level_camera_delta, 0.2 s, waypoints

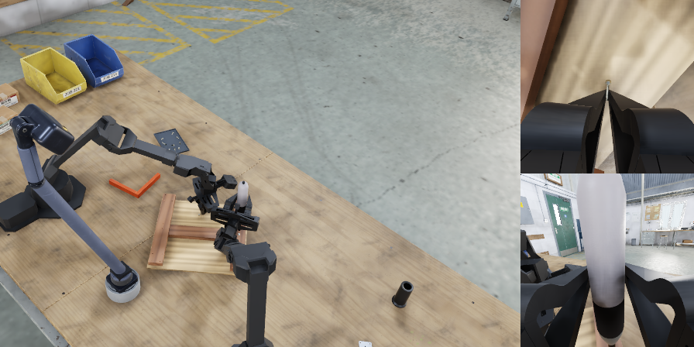R 63 1154 1097, 25 -1 97, 97 -1 -25, 32. L -64 1321 1173, 0 100 0, -44 0 90, 2. Camera 1339, 7 69 72, 99 -10 0

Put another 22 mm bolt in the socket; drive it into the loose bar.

R500497499500500500490 L500500500500500500498
